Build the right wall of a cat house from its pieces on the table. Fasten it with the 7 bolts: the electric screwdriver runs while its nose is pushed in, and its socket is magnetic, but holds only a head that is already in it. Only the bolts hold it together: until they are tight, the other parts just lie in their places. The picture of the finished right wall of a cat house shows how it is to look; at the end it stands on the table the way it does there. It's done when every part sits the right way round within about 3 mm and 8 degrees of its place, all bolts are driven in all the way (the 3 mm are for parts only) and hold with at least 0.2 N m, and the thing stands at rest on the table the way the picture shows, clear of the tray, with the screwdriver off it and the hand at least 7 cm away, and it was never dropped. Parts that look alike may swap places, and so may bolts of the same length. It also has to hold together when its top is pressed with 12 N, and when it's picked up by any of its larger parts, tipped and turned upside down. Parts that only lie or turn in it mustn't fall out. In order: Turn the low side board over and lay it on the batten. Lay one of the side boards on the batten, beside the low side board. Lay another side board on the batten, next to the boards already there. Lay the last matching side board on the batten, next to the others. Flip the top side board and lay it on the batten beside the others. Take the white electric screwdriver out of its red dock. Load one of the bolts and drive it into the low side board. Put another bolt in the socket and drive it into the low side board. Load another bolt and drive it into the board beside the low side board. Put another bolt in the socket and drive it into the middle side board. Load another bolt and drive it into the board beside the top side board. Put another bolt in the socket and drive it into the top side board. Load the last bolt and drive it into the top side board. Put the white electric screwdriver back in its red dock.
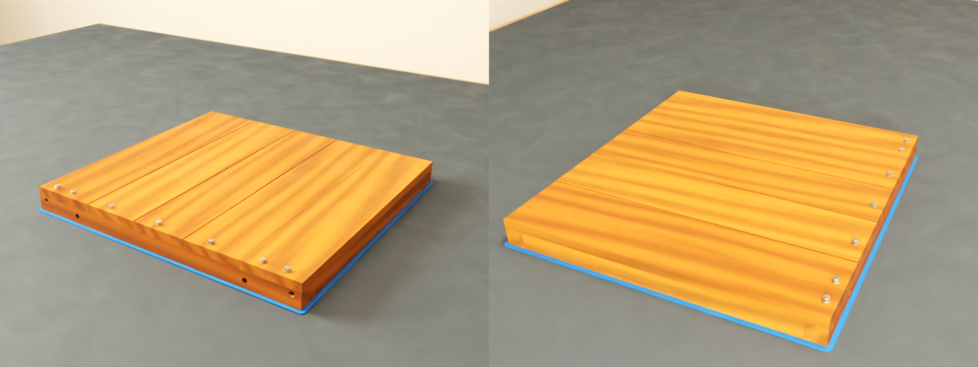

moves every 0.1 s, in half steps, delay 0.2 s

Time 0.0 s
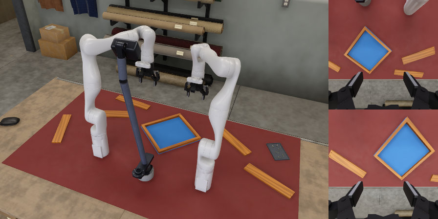C537 R553752612500600500408500538085e575657538 L480732620500600500407500538085e411652582

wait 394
R500498500500502504500 L496504501500498500500
R499496503499506509500 L493508505500494500500
R500494506496512518500 L487518511500486500500
R498492507493516528500 L479530518500480500500
R499490509491522540500 L465544528500472500500
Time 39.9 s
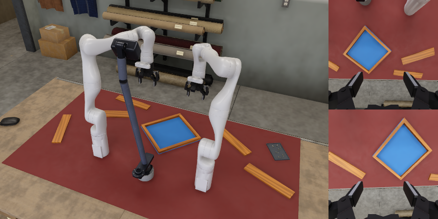C537 R553751613495600500409496541085e576657538 L479733621500600500406500535085e411652582

R496484512489526547500 L455552534500464500500
R501484515488528549500 L448560538500456500500
R499482515489528551500 L442566540500450500500
R499482513488530554500 L439570544502448499500
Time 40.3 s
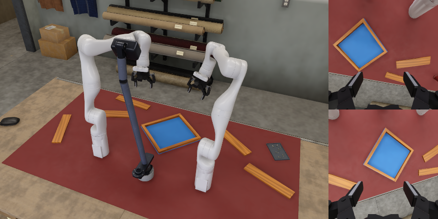C537 R552748615463593497424472558085e586660541 L470744628499600500400499509085e409652580

R497482514488530554500 L439572544502450499500
R497482514489530551500 L440572546502450499500
R497482514489528551500 L438572546500448500500
R497480514490530553500 L438570546500448500500
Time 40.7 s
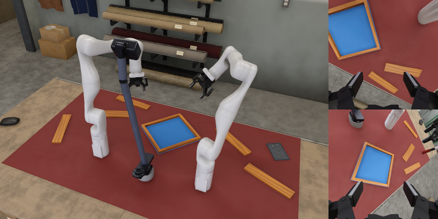C537 R552744618436577500448456573085e596664542 L459758636499600499403499476085e409652581

R497480514488530554500 L438572544502448499500
R499478515490530553500 L435572543502448499500
R499478515489528551500 L432574542502450499500
R501480515489530551500 L435574543502450499500
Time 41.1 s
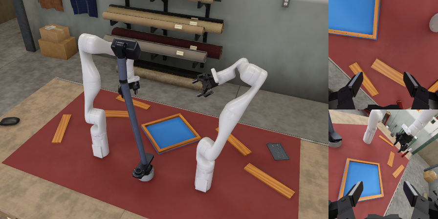C537 R551740621412546513486450585085e611671540 L444775646499600499422499438085e410653590

R501480515489530551500 L438574544503448501500
R503482514490528548500 L438572544503448501500
R500484513493524543500 L438572544502450499500
R502490510493518533500 L439572542502450499500
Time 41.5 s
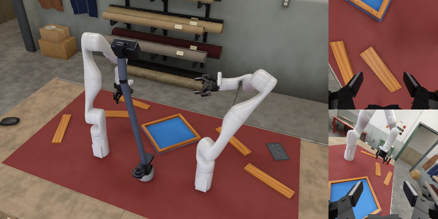C537 R552735625406515529521458588085e623678537 L431791655499600499450499413085e411657603

R502494506495512521500 L441570541501452502500
R500494500498506511500 L449568536501458502500
R500498500 L461566532502464499500
L472560523502474499500
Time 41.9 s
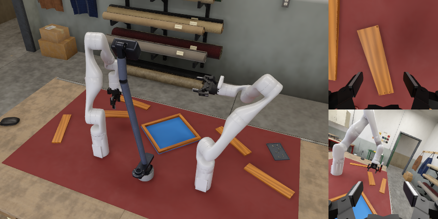C537 R552734626407501538535465587085e628682536 L420804663499600498479498402085e410661614

L479552518503482501500
L489540510503490501500
L495530504502496499500
L498520501
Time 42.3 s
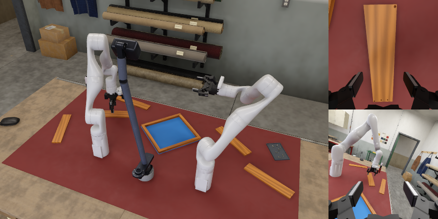C537 R552734626408500538536466587085e628682536 L414817667499600499498499400085e410669629

L500514500500500500500
hold
L501502502
hold
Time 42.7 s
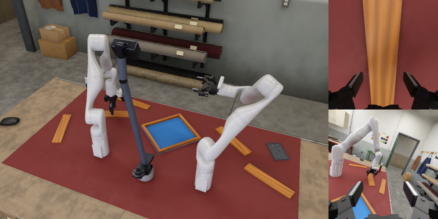C537 R552734626408500538536466587085e628682536 L414820667499600499499499400085e410671631

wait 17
L500504500
L500512500
L499522498
L500526500
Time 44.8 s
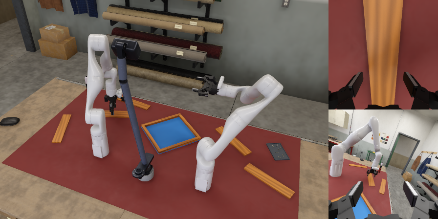C537 R552734626408500538536466587085e628682536 L414821668499600499498499400085e410671632

L500524500
L501516502
L500508500
L500502500502500499500
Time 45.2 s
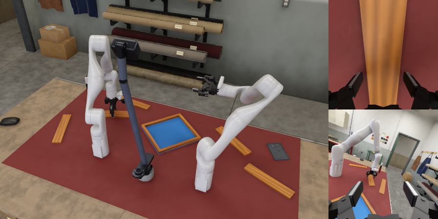C537 R552734626408500538536466587085e628682536 L414826668499600499498499400085e410674636

hold
hold
L501498502
L500500500500500500481
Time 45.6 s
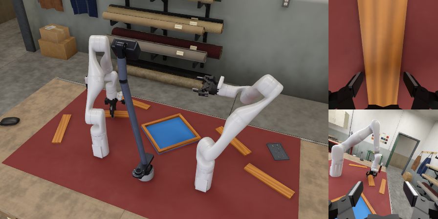C537 R552734626408500538536466587085e628682536 L414826668500600499498499400085e410674636

hold
L500500500
hold
hold
hold
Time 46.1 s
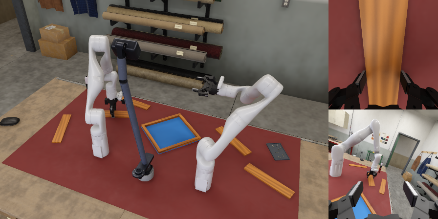C537 R552734626408500538536466587085e628682536 L414826668500600500498500400071e410674636

L500500500500500500494
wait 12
R499502498 L500498500
R498508494496500501500 L500494500
R495518487489500504500 L501488502
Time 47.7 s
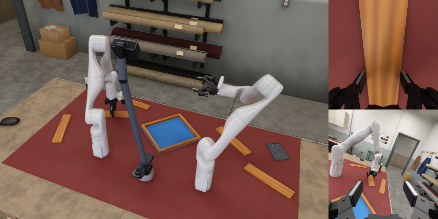C537 R552734626408500538536466587085e628682536 L414826668500600500498500400071e410674636

R494534477482500509500 L501478502
R490546467476500511500 L502466499498498501500
R486554462471500513500 L508456497494496502500
R478552463470500511500 L519452493492492501500
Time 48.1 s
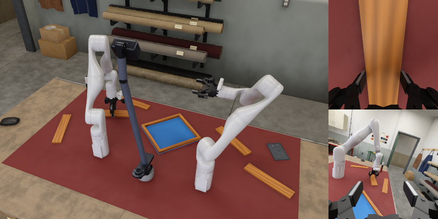C537 R551737623408500538537473589085e629683536 L414824668500600500498500400070e410673634

R473544472474500510500 L532450488484486504500
R468530484481500507500 L542452482479480506500
R471516496491500503500 L552456479472474506500
R474508503496500500500 L557462475470470505500e544516516
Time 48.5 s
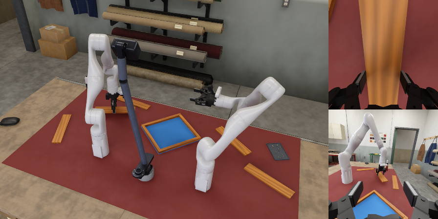C537 R546749616408499539539497592085e633688539 L419813666498600492507492401070e414668628

R482502504 L562468473466468506500
R489500504 L567472469462466508500
R493500505 L573474467460464508500
L579472465459462509500
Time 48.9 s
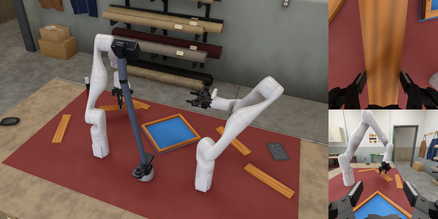C537 R541750616408500539539500592085e632688541 L431805661498595470529472409070e423672632

L582470463458460507500
L582468463456458508500
L582468463456458508500
L585470464456458508500
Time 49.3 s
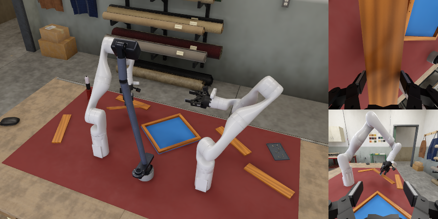C537 R541750617408500539539500592085e632688541 L445799654503585448551454428070e429679638

L585468464458458507500
L584466463455456506500
L584466463455456506500
L583468465458456507500
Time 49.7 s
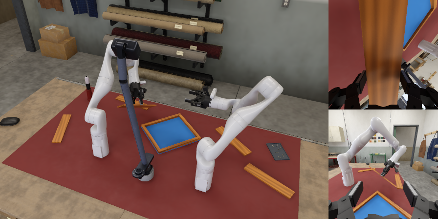C537 R541750617408500539539500592085e632687541 L465791646519565426573440467070e434689647

L584466467458458507500
L585464464458458507500e510516509
L583464465458456507500
L582464468458456507500
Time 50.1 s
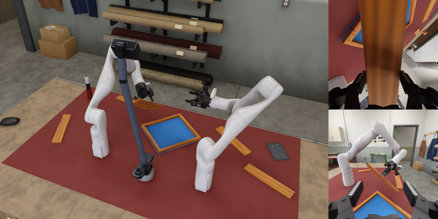C537 R541750617408500539539500592085e632688541 L482783639540543419581441509070e436693650

L581466470458456507500
L583468471458456507500
L585466471458456507500
L584464469458456507500e515486482
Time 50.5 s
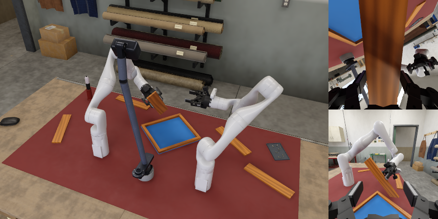C537 R541750617408500539539500592085e632688541 L499776632562522425575455548071e437693649

L582466468459458509500
L579468471462460508500
L574472475467464508500
L570474476470468507500
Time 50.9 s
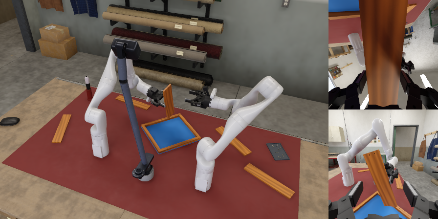C537 R541750617408500539539500592085e632688541 L516769626581506442558478579071e440690645

L561480482476474505500
L547488483482480504500
L532494488489488504500
L519498493494494502500
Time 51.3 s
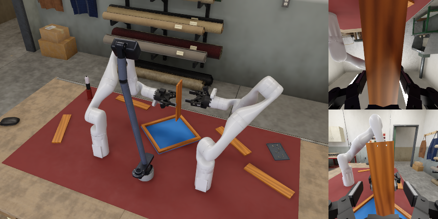C537 R541750617408500539539500592085e632688541 L530764622591500459541497591070e444687641

L511500496
hold
hold
hold
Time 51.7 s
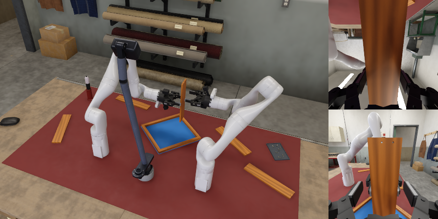C537 R541750617408500539539500592085e632688541 L534763620593499462538501593070e445687640

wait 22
R496498501
R491498505
R483500511
R480502514
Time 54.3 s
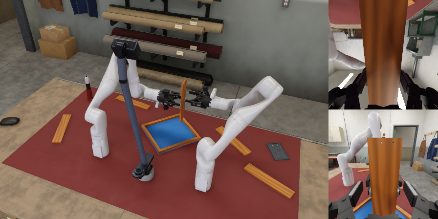C537 R541750617408500539539500592085e632688541 L534763620593499462538501593070e445687640

R481500511
R486498507
R492500503
R496500501
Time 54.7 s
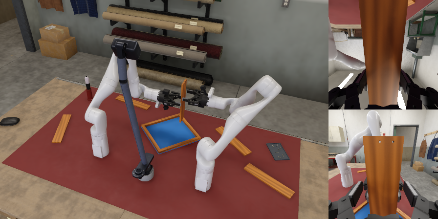C537 R536750619408500539539500592085e630688545 L534763620593499462538501593070e446687640

hold
R498500501
R500502500500500500481
hold
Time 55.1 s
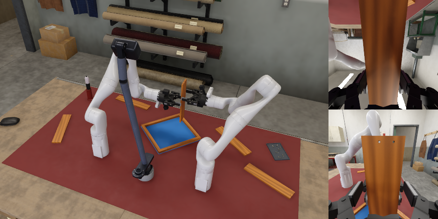C537 R535750620408500539539500592085e630688545 L534763620593499462538501593070e445687640

R500500500
hold
hold
hold
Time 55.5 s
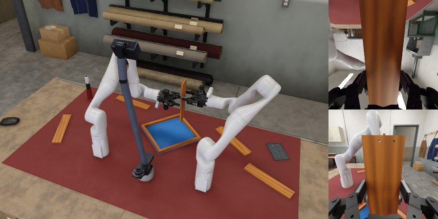C537 R535750620408500539539500592071e630688545 L534763620593499462538501593071e445687640

R500500500500500500495
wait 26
L500500500500500500515
hold
hold
hold
hold
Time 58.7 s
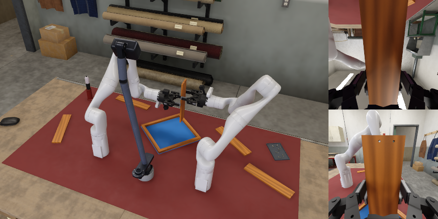C537 R535750620408500539539500592071e630688545 L534763620593499462538501593085e445687640

L496500501
L492500503
L482500509
L471502513501500502500
L459506522501500504500
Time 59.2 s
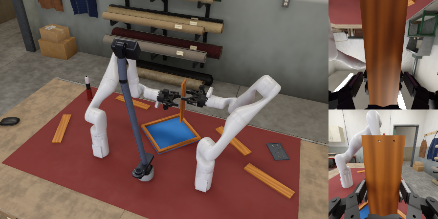C537 R535750620408500539539500592071e630688545 L533763621593499462538501593085e444687640

R499502503497500499500 L451510529505500507500
R500508506494502496500 L441516543507502512500
R500516511492506490500 L435520550509502518500e468476488
R499528515486508484500 L432528559511502524500
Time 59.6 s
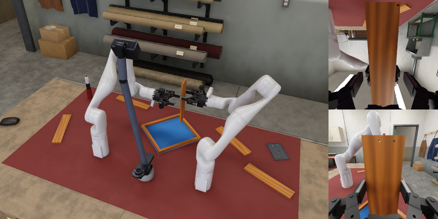C537 R535751620408501539539501592071e630688545 L525764625593502463537500593085e440685641

R499540520479512478500 L431534562515504529497
R500550528473514472500 L431536566516504532500
R500556534468516465500 L429536569517504534496
R501562536466518461500 L431538568516502532506
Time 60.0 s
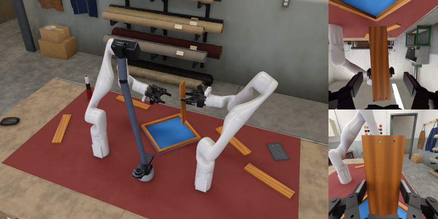C537 R535758624412518544546507589071e620679545 L509771638590523462539499592085e432679637

R504566533466520461500e387440512 L435538567516502532514
R504562528468518465500e384450520 L440536563514502531500
R505552524473516467500e394460518 L448528555512504527500
R504546518476514470500e406472516 L454526549511502524496
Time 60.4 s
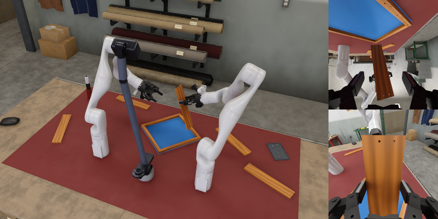C537 R535771631426549545558514580071e600668548 L495779652581547465540498591081e430676635

R503544514477514472500e413480517 L457524546512502521500
R502540512478512474500e419486517 L460524542509502520500
R502538510481510477500e424492520 L463522537509502520500
R502536510481510477500 L466522536509502518500
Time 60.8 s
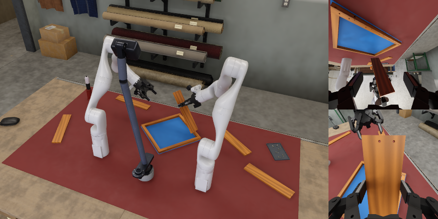C537 R536780634440568542568515572071e586665551 L486783661573560468542498591085e430676634

R502538510479510478500e424502526 L464520537511502517500
R500538511479510478500 L463522537509502518500
R502540510481510477500e416512531 L461522538509500518500
R502542510481512477500 L460522541509500520503
